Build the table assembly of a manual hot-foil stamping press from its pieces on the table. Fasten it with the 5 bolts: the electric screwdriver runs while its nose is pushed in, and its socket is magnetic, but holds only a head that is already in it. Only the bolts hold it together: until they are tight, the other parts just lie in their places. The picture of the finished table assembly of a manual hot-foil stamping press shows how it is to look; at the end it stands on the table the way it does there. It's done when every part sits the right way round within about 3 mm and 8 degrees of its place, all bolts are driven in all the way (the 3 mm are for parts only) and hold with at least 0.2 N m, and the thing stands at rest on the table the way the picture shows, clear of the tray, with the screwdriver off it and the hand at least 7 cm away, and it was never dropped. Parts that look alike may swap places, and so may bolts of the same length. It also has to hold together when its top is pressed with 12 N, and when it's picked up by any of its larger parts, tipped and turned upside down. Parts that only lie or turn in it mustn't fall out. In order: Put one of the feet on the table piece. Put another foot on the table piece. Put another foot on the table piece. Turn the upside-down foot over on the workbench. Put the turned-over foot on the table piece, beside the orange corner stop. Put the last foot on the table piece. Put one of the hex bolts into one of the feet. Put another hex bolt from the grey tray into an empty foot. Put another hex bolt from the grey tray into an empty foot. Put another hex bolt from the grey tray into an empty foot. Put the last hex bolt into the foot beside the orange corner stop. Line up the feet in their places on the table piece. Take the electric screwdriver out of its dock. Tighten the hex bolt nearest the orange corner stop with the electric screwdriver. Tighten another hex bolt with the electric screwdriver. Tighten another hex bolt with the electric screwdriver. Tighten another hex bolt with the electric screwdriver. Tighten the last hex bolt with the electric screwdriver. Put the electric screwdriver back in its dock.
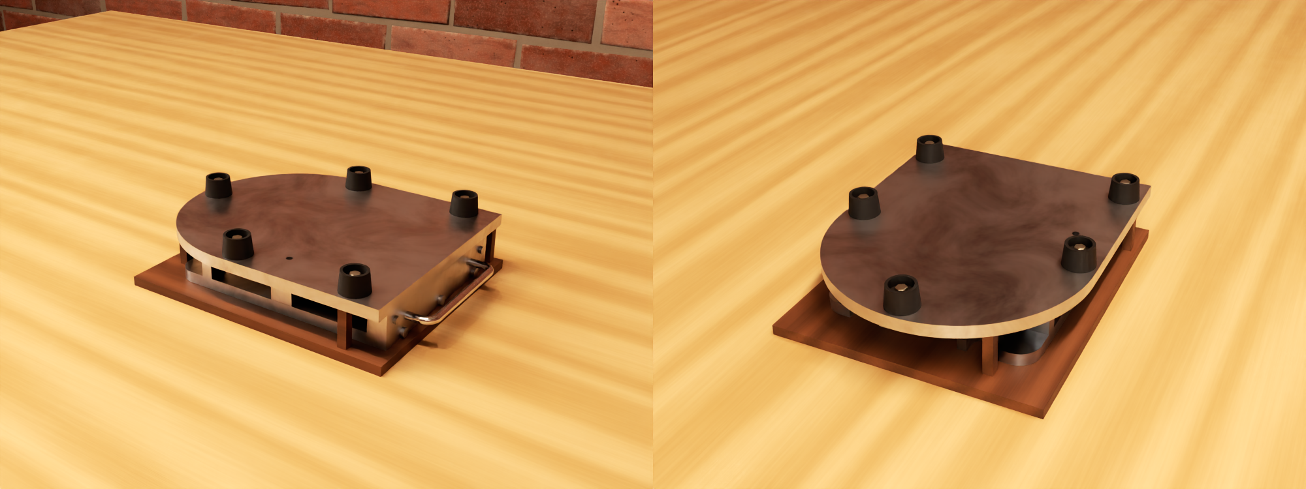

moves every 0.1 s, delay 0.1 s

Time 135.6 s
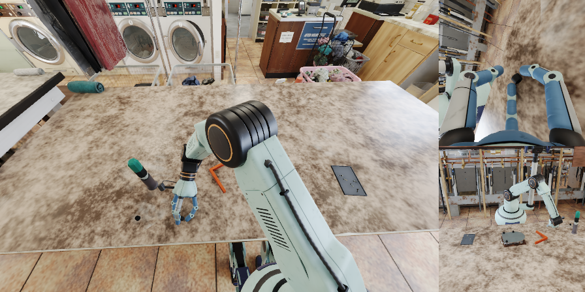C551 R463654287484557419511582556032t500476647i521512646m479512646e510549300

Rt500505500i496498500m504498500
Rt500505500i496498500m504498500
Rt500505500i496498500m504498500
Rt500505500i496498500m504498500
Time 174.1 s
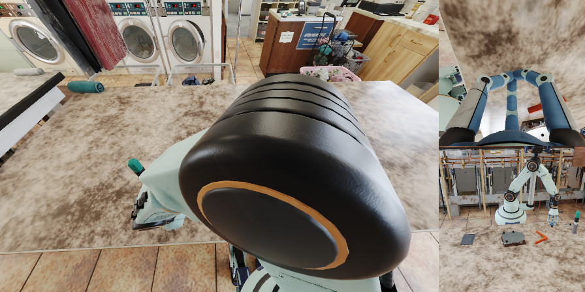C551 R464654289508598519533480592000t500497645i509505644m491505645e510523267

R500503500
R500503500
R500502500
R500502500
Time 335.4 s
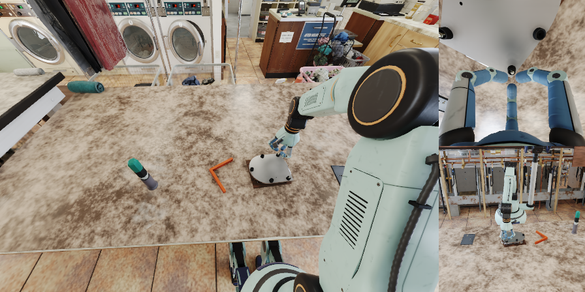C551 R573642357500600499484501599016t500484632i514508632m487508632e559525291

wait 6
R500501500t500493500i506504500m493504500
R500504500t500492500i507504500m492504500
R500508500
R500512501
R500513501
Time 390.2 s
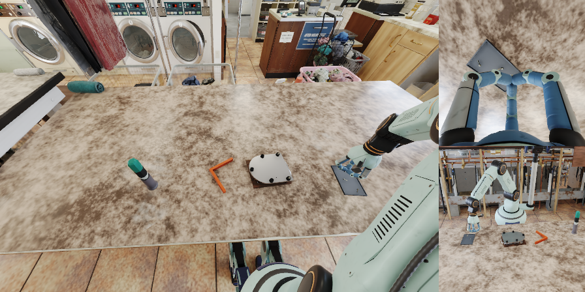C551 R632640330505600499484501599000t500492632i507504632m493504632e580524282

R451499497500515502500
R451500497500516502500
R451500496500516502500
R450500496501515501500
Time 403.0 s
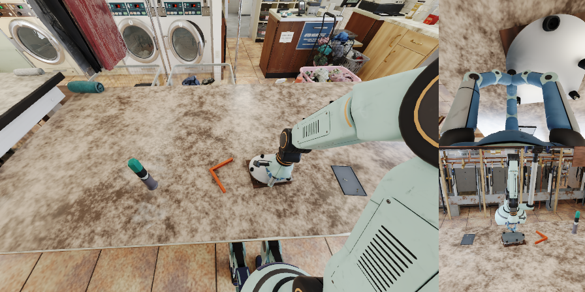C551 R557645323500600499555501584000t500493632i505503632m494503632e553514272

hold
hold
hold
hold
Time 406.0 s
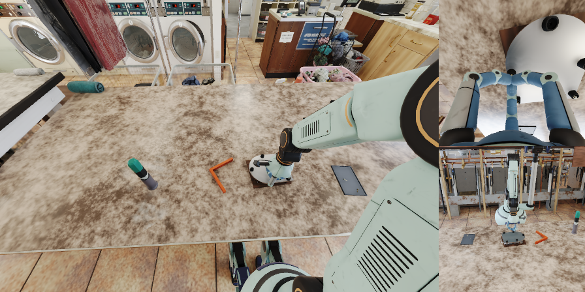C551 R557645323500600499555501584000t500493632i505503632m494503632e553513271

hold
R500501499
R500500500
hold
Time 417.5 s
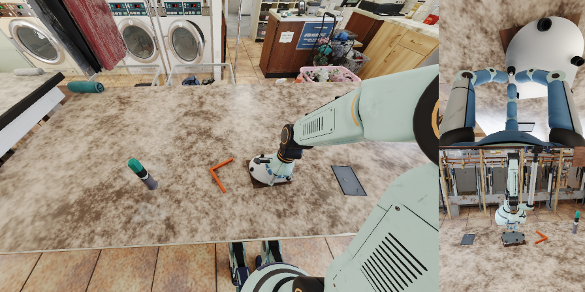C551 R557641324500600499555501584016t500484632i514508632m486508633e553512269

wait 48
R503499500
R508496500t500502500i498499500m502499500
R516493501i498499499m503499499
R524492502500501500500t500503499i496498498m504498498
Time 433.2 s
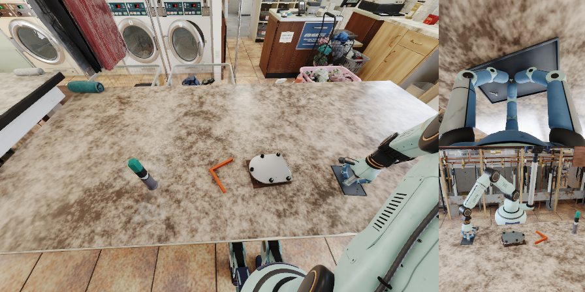C551 R649658328500600499581501559015t500484633i514508633m487508632e597538288

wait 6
R500498500
R500493500
R501488499
R501484499499501498500
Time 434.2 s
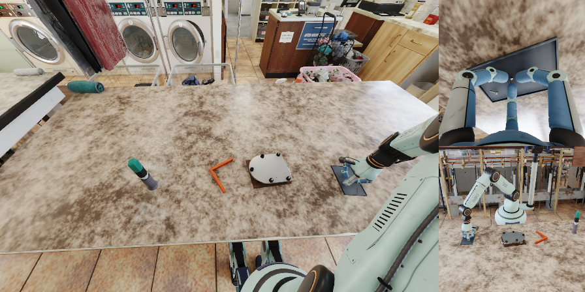C551 R649656327499600499581501559016t500484633i514508633m487508632e596536287

R501486500498501495500
R500491501497500492500
R500496500495500490500
R499499499494500488500
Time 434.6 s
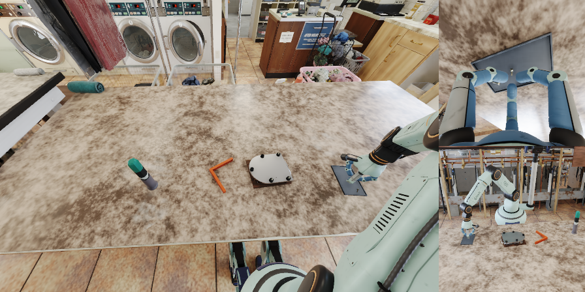C551 R650651327508600496581496559016t500484633i514508633m487508632e592533287

R499500500495500488500
R499500500496500490500
R500500501497500493500
R501500501497500495500
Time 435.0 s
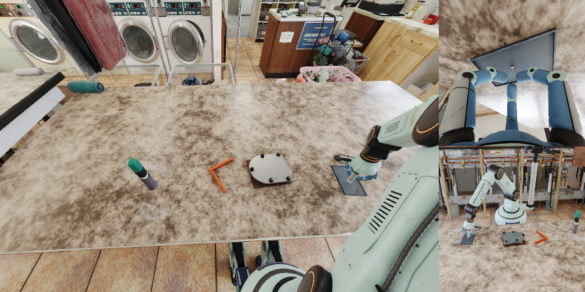C551 R650651327523597489580488559016t500484633i514508633m487508632e588532289

R501500500498500497500
hold
R500500500500500499500
hold
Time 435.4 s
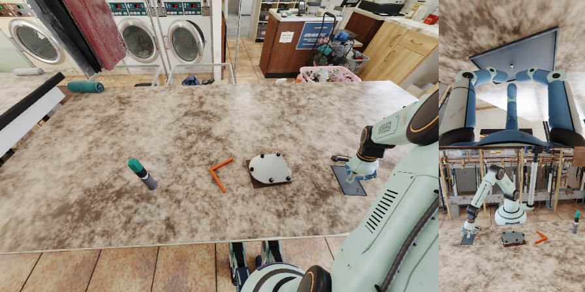C551 R650651327527595487579486559016t500484633i514508633m487508632e587533289

hold
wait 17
R499501500
R499503499500499500500
R500504499
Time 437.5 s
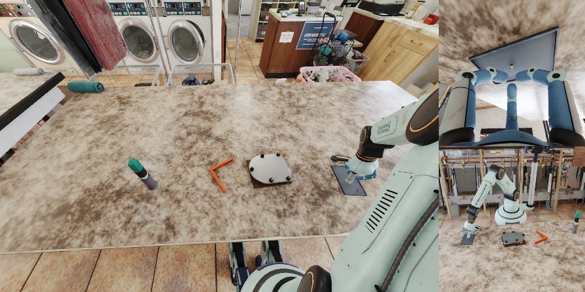C551 R650651327528595487579485560016t500484633i514508633m487508632e587533290

R501505500500499500500
R501506500500498500500
R500506500
R500506499500499500500
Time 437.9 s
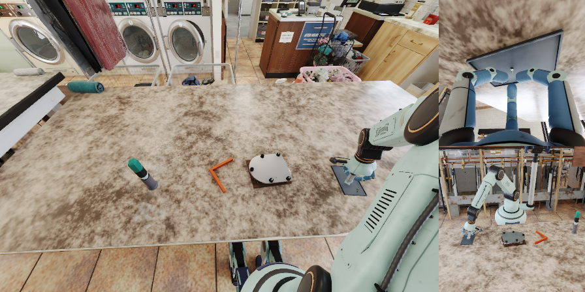C551 R650654327528595487578485561016t500484633i514508633m487508632e588534290

R500506500500499500500
R501506500
R500505500
R499504500
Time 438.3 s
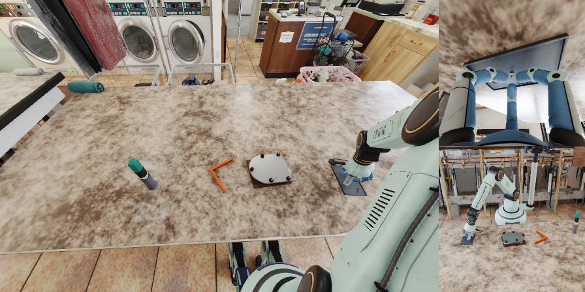C551 R650656327528595488577486562016t500484633i514508633m487508632e589535291

R499504500
R500503500
R500502500
R500502500
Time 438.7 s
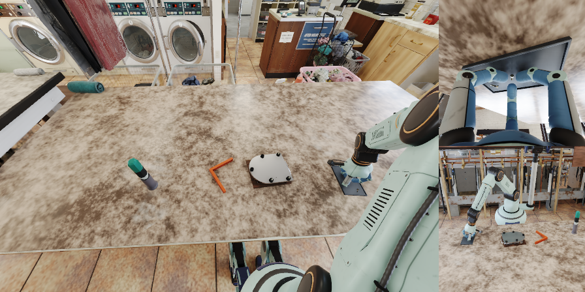C551 R650657327528595488577485562016t500484633i514508633m487508632e589536292

R500503500
R500503500
R500500500
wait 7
R500502499
Rt500505500i496497500m504497500
R500502500
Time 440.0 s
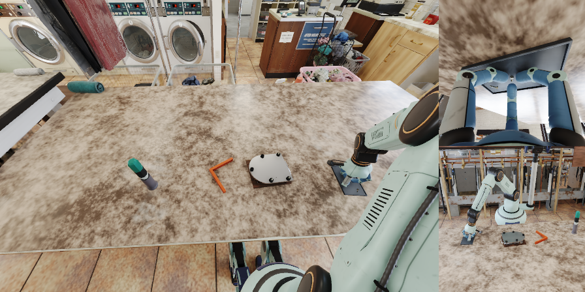C551 R650658327528595488577485562015t500485632i513508632m487508632e589536292

R501502500t500504500m504497500
Rt500504500i496498500m505498500
Rt500504501i496498501m504498500
Rt500502501i501500501m504498500
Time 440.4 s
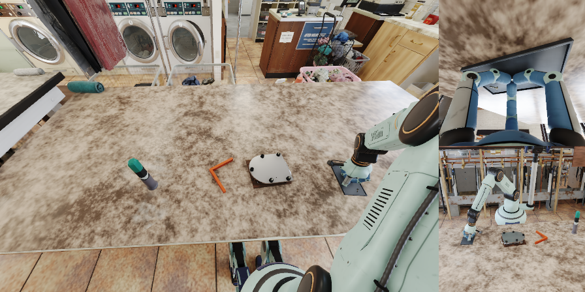C551 R650658327528595488577485562003t500491632i509505632m492505633e589536292

Rt500500499i500499500
Rt500502498i497497497m502499498
Rt500503497i495497496m503498497
hold
Rt500503498m502499499
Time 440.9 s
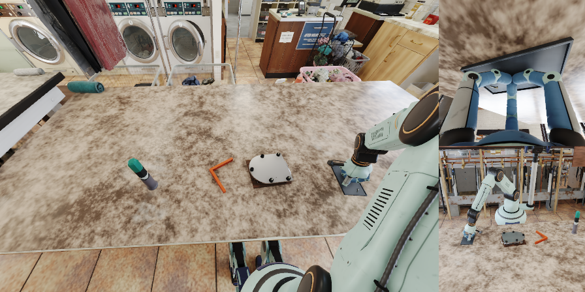C551 R650658327528595488577485562001t500491632i508505632m494503631e589536292

hold
hold
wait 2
R500498500m501499500
R499493500
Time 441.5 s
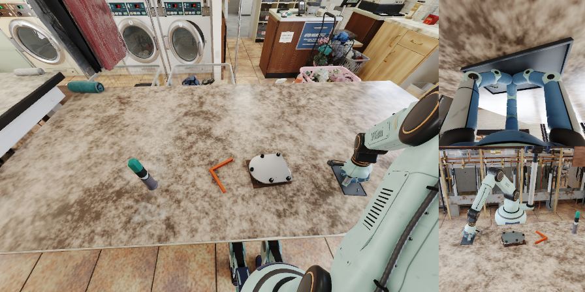C551 R650658327528595488577485562001t500491632i508505632m494503631e589536292

R499488500
R499486500i496497497m502499499
R498489500500499502500
R495494500500497505500
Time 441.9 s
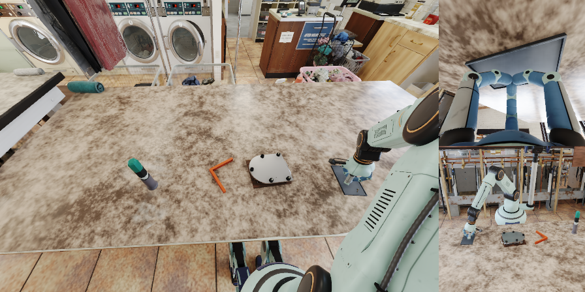C551 R650653327528595488577486562001t500492632i508505632m493503632e588533290

R493497500501496509500
R490499500501494512500
R488500501502493515500
R486500501503492516500
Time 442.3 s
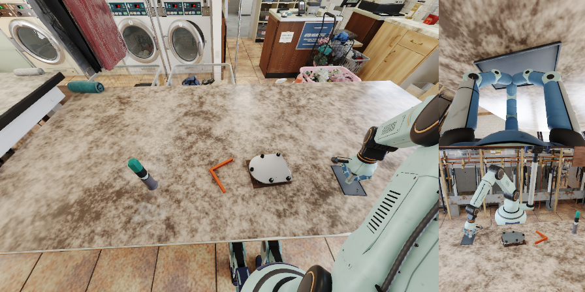C551 R646652327514598491573496568001t500492632i508504632m493503632e589533288

R485501501504491517500m503500498
R485501500504492517500
R486502500504492517500
R487502500504492515500m503499499
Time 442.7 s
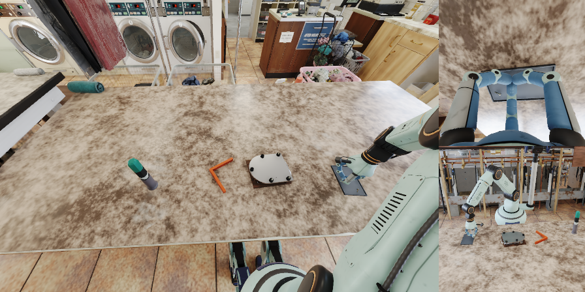C551 R639652327491600496564509576001t500492632i508504632m493504632e593534287

R489501500504493513500
R491500500504495511500
R495502500503497508500i496498498m503499498
R499504500501499506500
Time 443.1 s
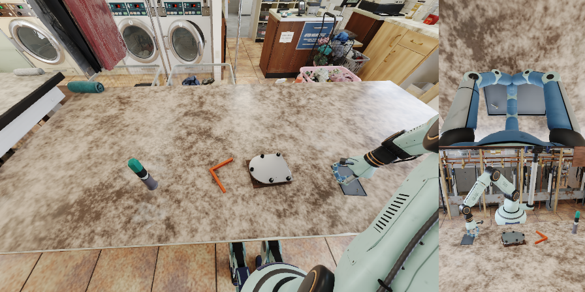C551 R634653328473596501555515583000t500492632i507504632m493504633e597537287

R501505499501500505500
R502506499501500505500
R502504500500500504500
R501503500i497499498m503498497
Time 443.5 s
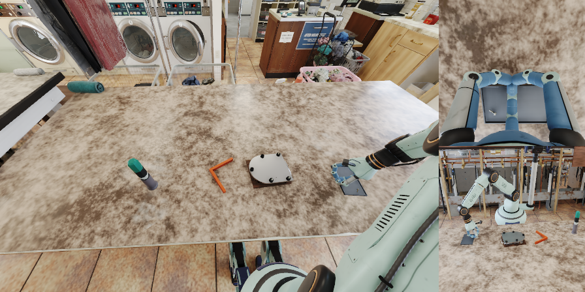C551 R634655327466594502553517583000t500492632i507504632m493504633e601540288

R502502500
R503501500t500502499
R504501499
R504501499m504498497
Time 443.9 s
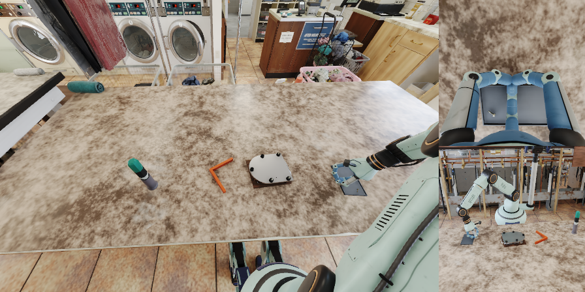C551 R635655327465594501553518583000t500492632i507504632m493504633e602541288

R504500499500500499500
R504500499500500496500
R503500500500500493500
R502499500499500490500
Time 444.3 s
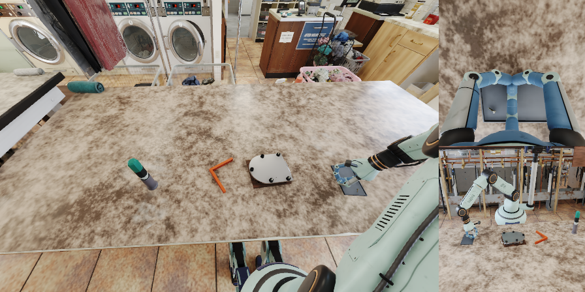C551 R637656327469595501554516583000t500492632i507504632m493504633e601540288

R502499500499500488500m504497497
R501500500499500488500
R501500500499500490500
R500500500499500491500
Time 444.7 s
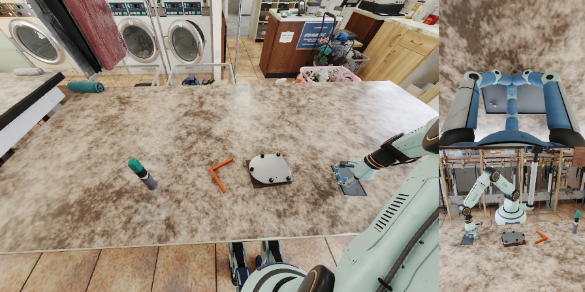C551 R638656327485599500555509583000t500492632i507505632m493504633e595535287

R500500500500500493500
R500500501500500495500m504497496
hold
hold
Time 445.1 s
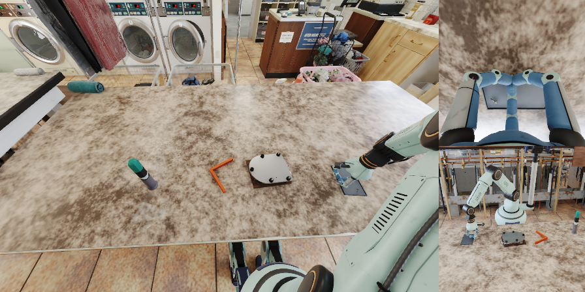C551 R638656327494600500556504583000t500492632i507505632m493504633e592534287

hold
hold
hold
Rt500501500i498499499m503497496
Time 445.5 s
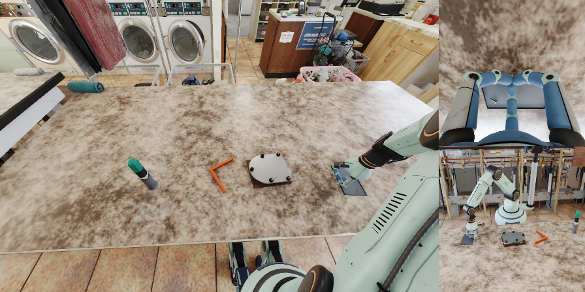C551 R638656327494600499556504583000t500492632i507505632m493504633e592534287

Ri499500500m503498497
Rt500500501m502498498
hold
Ri500500499m501499498
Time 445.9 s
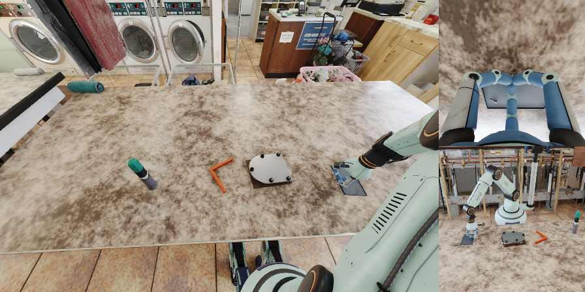C551 R638656327494600499556504583000t500492632i507505632m493504633e592534287

R501499500t500500499i500499500m500500499
Rt500499500i501501500m499501500
Ri501500500
Rt500498500i501501500m499501500
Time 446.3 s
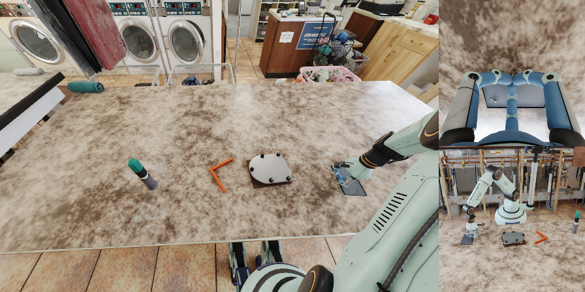C551 R638655327494600499556504583001t500491632i507505632m493505633e592534287

Rt500495500i504502500m495503500
hold
Ri504501501m496502500
hold
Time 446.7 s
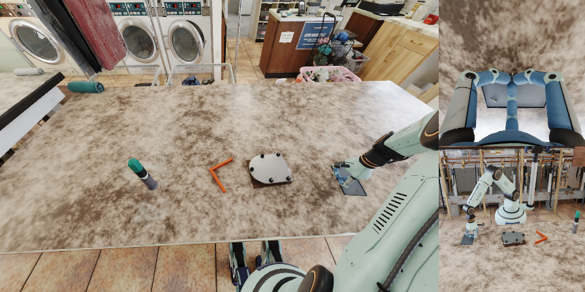C551 R638655327494600499556504583010t500487632i510507632m489507633e592534287

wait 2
R500501500
hold
R499502500
R499502500
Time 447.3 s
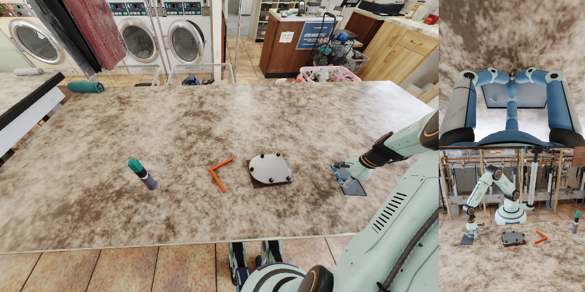C551 R638656327494600499556504583012t500486632i512507633m488507633e592534287

R500502500
hold
hold
hold
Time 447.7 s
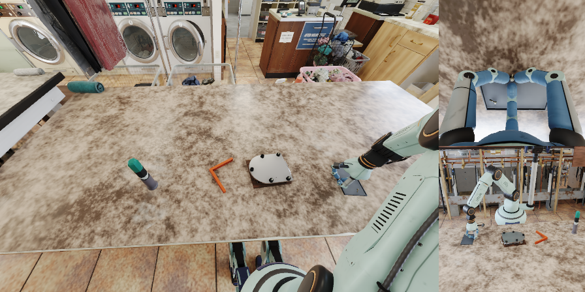C551 R638656327494600499556504583012t500487632i512507633m488507633e593534288

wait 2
Rt500501501i499500500m501499500
Rt500505501i495498500m505497500
hold
Rt500505500i495497500m505497500
Rt500505500i495497500m505497500
Rt500501498i498499498m502499498
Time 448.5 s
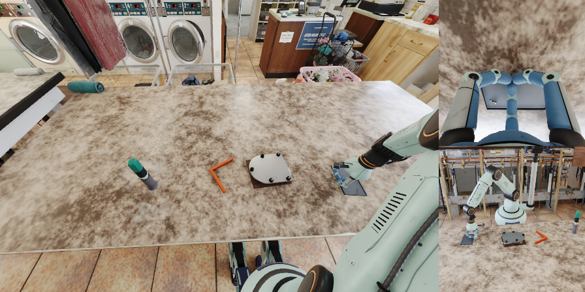C551 R638656327494600500556504583002t500492634i508505634m492505634e593534288

Rt500502497i496498496m504498496
hold
Rt500502499i497498498
hold
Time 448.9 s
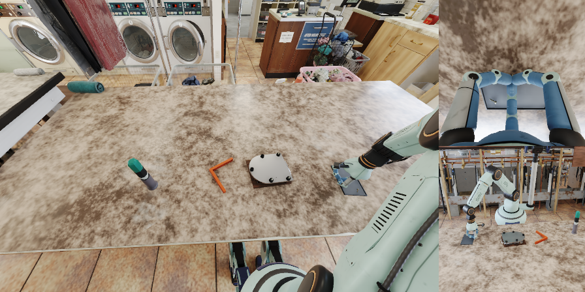C551 R638656327494600499556504583000t500492632i507504632m493504632e593534288

Rm502498498
hold
hold
hold
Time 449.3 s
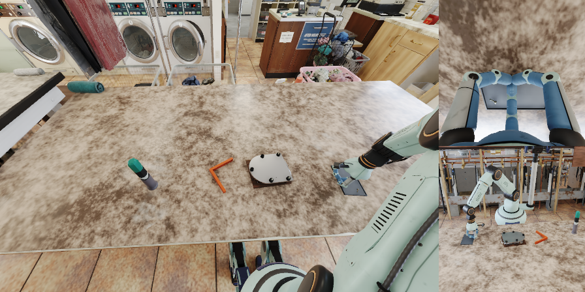C551 R638656327494600499556504583000t500492632i507504632m493504632e593534288

Ri498498498
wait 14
Ri498498499
hold
hold
hold
hold
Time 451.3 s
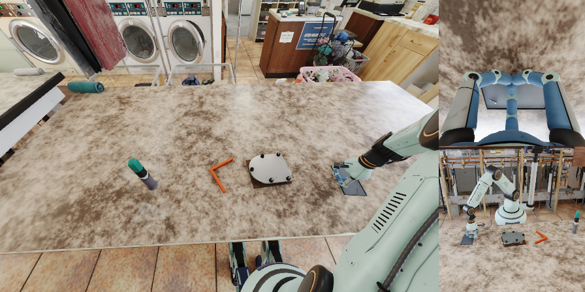C551 R638656327494600499556504583000t500492632i507504632m493504632e593534288

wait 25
R500497500
R500492500
R497485500
R492479502
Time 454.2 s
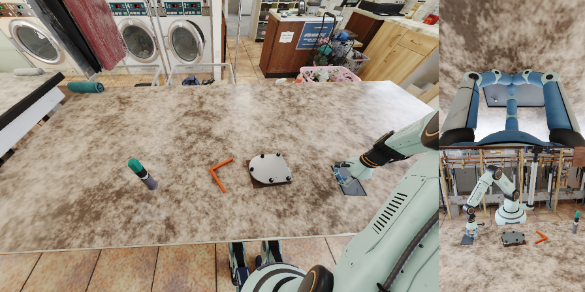C551 R638653327494600500556504583000t500492632i507504632m493504632e591532286

R485474504500499500500
R478473507500497500500
R469480510500493500500
R462490513500489499500
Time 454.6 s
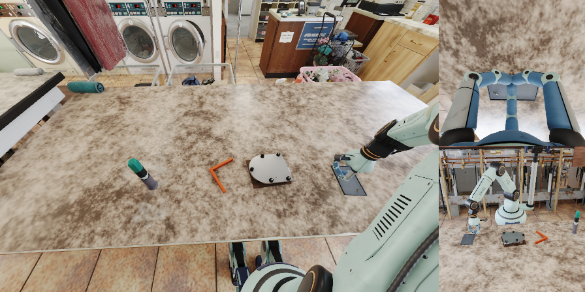C551 R628643330495600500552503586000t500492632i507504632m493504632e583526283

R457497515500486499500
R454500517501485500500i498498498
R452501516501484500500
R453500514500483500500
